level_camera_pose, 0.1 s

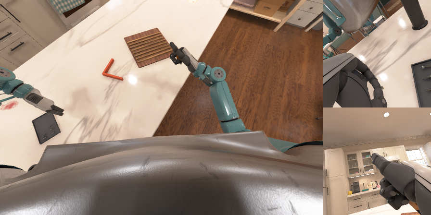R 14 351 352, -97 23 -7, -20 -60 77, 0, tips 67 94 79, 22 38 61, 5 35 57. L -502 511 175, 6 99 -10, -92 9 39, 0, tips 18 -40 105, 19 -52 107, 6 -45 63. Base. Head -4 68. Camera 549, 0 93 38, 100 0 0
R504588338403523493480440577000t500500500i500500500m500500500 L374628294506599490408509539000t500500500i500500500m500500500 B500500500 E500500

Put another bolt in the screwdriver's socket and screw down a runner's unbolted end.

R497591326406530483467435569000t497502500i501502498m500504498 L381627297506599489406509533000t500496498i501504498
